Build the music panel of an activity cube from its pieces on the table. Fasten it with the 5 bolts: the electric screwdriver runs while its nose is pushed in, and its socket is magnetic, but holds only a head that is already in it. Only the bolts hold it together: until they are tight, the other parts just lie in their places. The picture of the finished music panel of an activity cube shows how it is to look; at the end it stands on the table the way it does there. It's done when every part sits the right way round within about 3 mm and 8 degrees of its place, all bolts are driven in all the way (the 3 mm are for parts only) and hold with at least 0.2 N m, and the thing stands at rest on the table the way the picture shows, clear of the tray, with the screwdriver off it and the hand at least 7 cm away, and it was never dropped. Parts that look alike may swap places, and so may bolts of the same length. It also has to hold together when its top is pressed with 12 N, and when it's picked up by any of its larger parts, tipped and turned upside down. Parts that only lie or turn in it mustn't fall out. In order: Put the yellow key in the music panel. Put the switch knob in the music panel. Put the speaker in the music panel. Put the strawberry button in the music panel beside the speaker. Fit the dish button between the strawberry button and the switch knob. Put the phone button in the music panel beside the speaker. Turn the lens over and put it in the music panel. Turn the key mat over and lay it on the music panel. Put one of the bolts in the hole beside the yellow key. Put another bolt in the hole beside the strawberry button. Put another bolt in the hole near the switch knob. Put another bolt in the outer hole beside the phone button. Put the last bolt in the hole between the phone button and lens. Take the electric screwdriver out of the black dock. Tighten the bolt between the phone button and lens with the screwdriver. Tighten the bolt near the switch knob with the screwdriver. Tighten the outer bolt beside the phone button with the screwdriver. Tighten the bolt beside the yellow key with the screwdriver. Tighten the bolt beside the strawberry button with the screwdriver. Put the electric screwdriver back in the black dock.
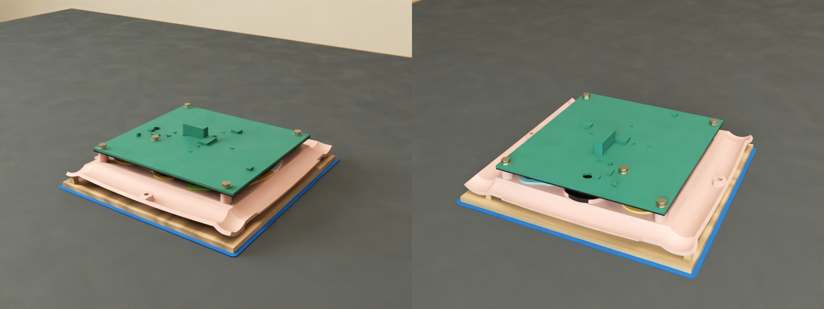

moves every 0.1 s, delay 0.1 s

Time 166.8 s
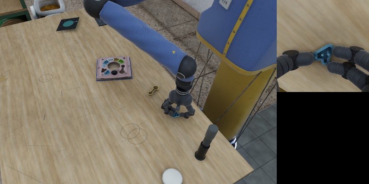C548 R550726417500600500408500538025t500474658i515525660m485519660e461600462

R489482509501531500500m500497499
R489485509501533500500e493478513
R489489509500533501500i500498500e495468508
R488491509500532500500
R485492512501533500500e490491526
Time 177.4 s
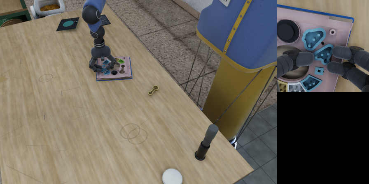C548 R447725499501600499402501480025t500474659i515525660m485518660e468591594

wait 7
Rt500502500m500499500
R501499501t500501500i500499500
Rt500499500i500501500m500501500
Rt500497500i500503500m500503500
Rt500496500i500504500m500504500
Rt500496500i500504500m500508500
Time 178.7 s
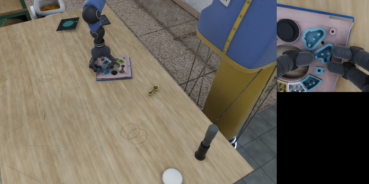C548 R447725499501600499402501480027t500473659i515525660m485519660e468591594

R502498499t500498500i500501500m500508500
hold
hold
hold
R501497500t500501500
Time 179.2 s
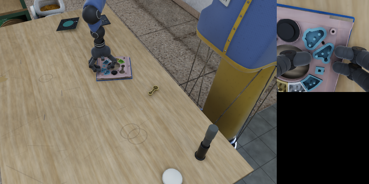C548 R448725499501600499402501480036t500469659i515528660m485528660e468591594

R501494499
R501490499
R502486500
R501483500
R500480499
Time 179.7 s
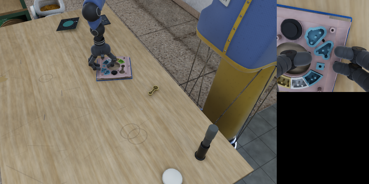C548 R448721499501600499402501480035t500470659i515528660m485529660e468590595

R500479499
R501481499
R501486500
R501492500
hold
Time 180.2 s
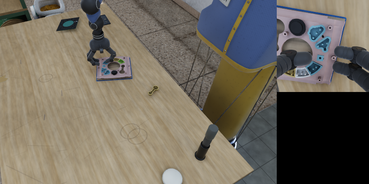C548 R447712499501600499402501480035t500470659i515528660m485529660e470586597

hold
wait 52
Rt500496504i500504504m500504504
Rt500483514i500520515m500519515
Rt500463519i500542519m500542519
Rt500452514i500553513m500553513
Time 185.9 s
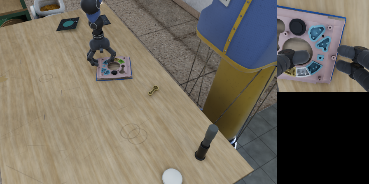C548 R447712499501600499402501480047t500465665i515534666m485535666e469586597

Rt500457504i500537504m500537504
Rm500517499
Rt500488497i500509498m500508498
Ri500506499
hold
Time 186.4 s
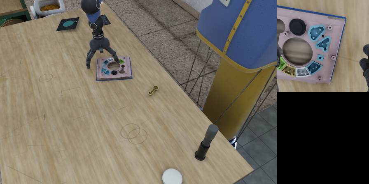C548 R447712499501600499402501480152t500409677i515588678m485588679e469586597

Rt500499500
hold
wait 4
R502498499t500504500i500496500m500497500
R505495497500497500500t500508503i500494502m500494502
R510492495500494500500t500517505i500488504m500487504
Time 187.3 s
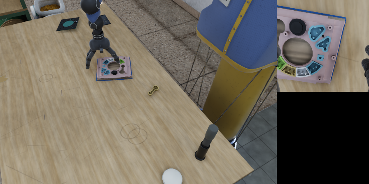C548 R447712499501600499402501480152t500408677i515590678m485590678e469586597

R520492490501491501500t500526506i500480505m500480505e496496495
R529493485501490501500t500526504i500479504m500479504
R536494481500490500500t500520502i500484502m500484502
R540496480500491500500t500512499i500490500m500490500
R541498479500492500500t500509498i500492499m500492499e489502481
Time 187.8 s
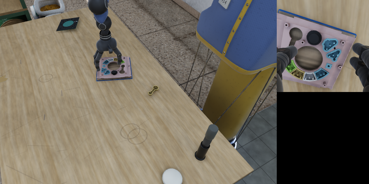C548 R460709493500600499407500464102t500440683i515565684m485565684e467585593

R541498477500492499500t500508497i500492498m500492498
R541497478501491499500t500510496i500490497m500490497
R542497478500489500500t500512495i500488496m500488496
R541499479500489500500t500515494i500485496m500485496
R540498479500489499500i500488497m500488497e488502468
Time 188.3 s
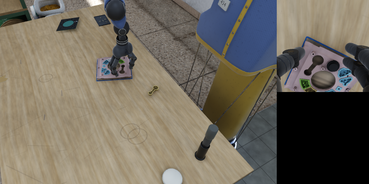C548 R482708481500600500415500448071t500456679i515550680m485550680e460587579

R539498479500489499500t500501498i500496498m500496498e486490460
R540498478500489500500t500494501m500501500
R541498479500489500500t500485502i500508501m500508501e488501456
R539497479500489500500t500492502i500503501m500503501
R535498481501490499500i500502500m500502500e492500457
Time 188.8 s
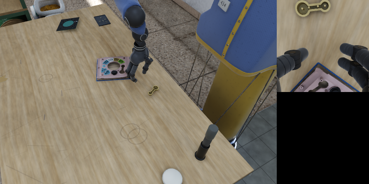C548 R504708469499600500428499431061t500459676i515542677m485542678e451585554

R529497483500492499500e494488458
R523499488500494500500t500506499i500496499m500496499
R517499491500496500500t500512498i500492499m500491499
R510501497t500517496i500487498m500487498
Rt500497501i500501501m500501501
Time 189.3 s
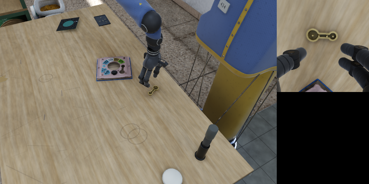C548 R518708461499600500438500421058t500460676i515541677m485541677e447583530

hold
Rt500489502m500507501
hold
hold
hold
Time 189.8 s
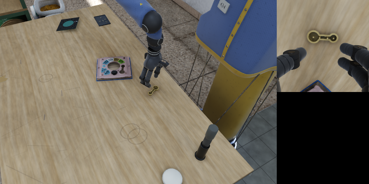C548 R519708461500600500438500421062t500457677i515541678m485541678e447583530

hold
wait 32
R503505498
R506512497
R508519496500499500500
R509523495
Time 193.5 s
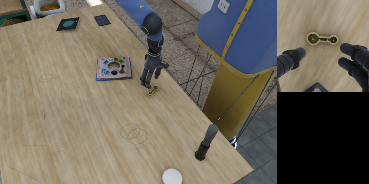C548 R520710460500600500439500421062t500456677i515542678m485542678e447586528

R508521496
R506515497
R504510499
R501507500e500505506
R501504500
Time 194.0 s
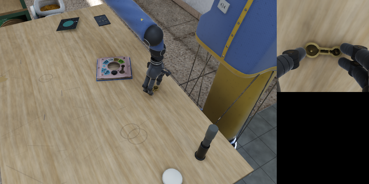C548 R523721459500600500439500421063t500456677i515542678m485542678e447596523

hold
hold
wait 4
R501499500
R500499500
R500499499
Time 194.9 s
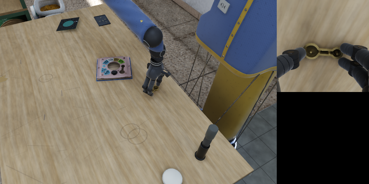C548 R523722459500600500439500421063t500456677i515542678m485542678e447596524

hold
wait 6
R501499500
R501500500
R501501500
hold
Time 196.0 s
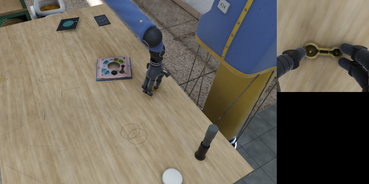C548 R522722459500600500439500421063t500456677i515542678m485542678e447597524

R501500499
hold
R501500499
R501501499
hold
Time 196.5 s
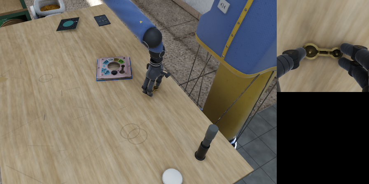C548 R522723459500600500439500421063t500456677i515542678m485542678e447597524

R501499500
hold
hold
R501499499
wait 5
Rt500504500i500496500m500496500
Rt500505500i500495500m500495500
Rt500505500i500495500m500495500
Rt500505500i500495500m500495500
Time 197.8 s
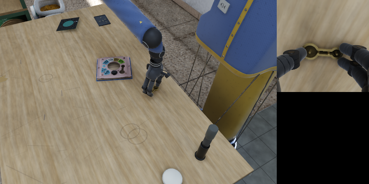C548 R522723458500600500439500421058t500459677i515539678m485540678e447597524

Rt500501500i500495500m500495500
Ri500495500m500495500
Ri500495500m500499500
Ri500494500
Rm500501500
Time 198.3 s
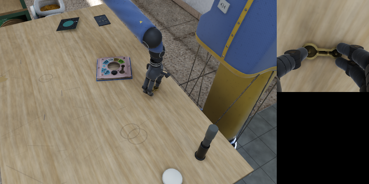C548 R522723458500600500439500421053t500459677i515535678m485536678e447597524

Ri500494500
Rt500501500i500493499
hold
Ri500493499
Ri500493499e504533524
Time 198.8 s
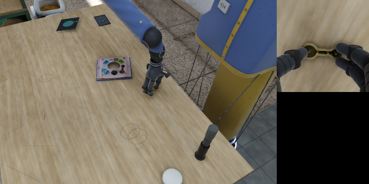C548 R522723458500600500439500421053t500459677i515534679m485536678e447597524

hold
Ri500493499
hold
hold
Rt500501499i500493499
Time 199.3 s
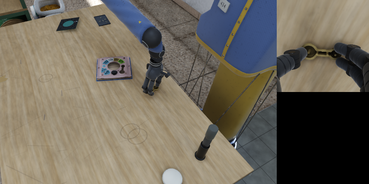C548 R522723458500600500439500421052t500458677i515530679m485537678e448605529

hold
Rt500503499i500497499m500499500
Rt500507499i500495498m500497499
Rm500496499
hold
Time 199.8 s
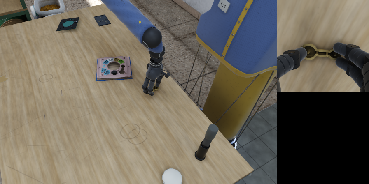C548 R522723458500600500439500421052t500458677i515529678m485537678e448605529

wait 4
R501499500t500506499i500495499
R501494500500498500500t500505499m500497500e498487501
R500488500500494500500i500496499e497473498
R497484503500486500500m500498500
R495483506501478500500t500504500e499480515
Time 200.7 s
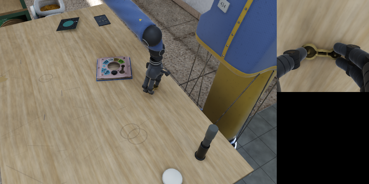C548 R521720459500600500445500416052t500458677i515529678m485537678e448599527

R495486508501473499500
R493486506500470500500
R493490507500469500500i500497500e501490518
R493492507501468500500
R493492507500468500500
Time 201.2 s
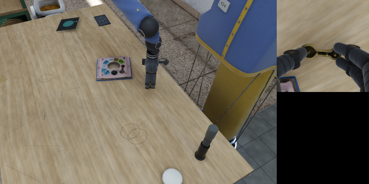C548 R518714463500600500491500400052t500458677i515529678m485537678e448591534

R492491507500468500500t500503499i500497499
R491494510501469500500e503492523
R488494511501469500500
R487496512500468501500
R486498514500468501500m500499500
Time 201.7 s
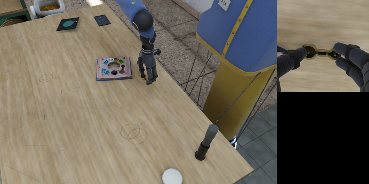C548 R511710469501600501557500418052t500458677i515529678m485537678e449586545

R484496515500469500500e508494537
R483496517500468500500
R483497518500468501500
R482498519500468501500
R482497517500469501500
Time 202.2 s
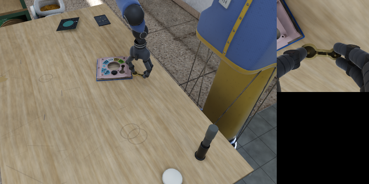C548 R502709477500600500592500460052t500458677i515529678m485537678e454584564

R483498517500469500500
R485498515501468500500
R486499513500468501500e511497524
R485500514500468501500
R483499517500468501500
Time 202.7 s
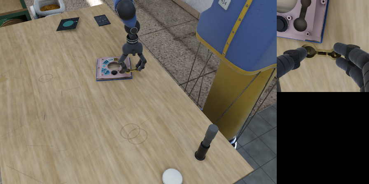C548 R491709487500600500596500527052t500458677i515529678m485537678e460583580

R483499517500468500500
R484503515500468500500
R485503513500468501500
R487502512500468501500
R489502510500468501500
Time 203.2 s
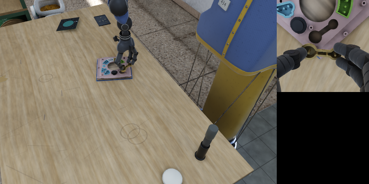C548 R483710495500600499568500574052t500458677i515529678m485537678e467584593

R491503509500469501500
R493504507500473500500
R494504506500477500500
R496503505500482501500
R497503504500487501500
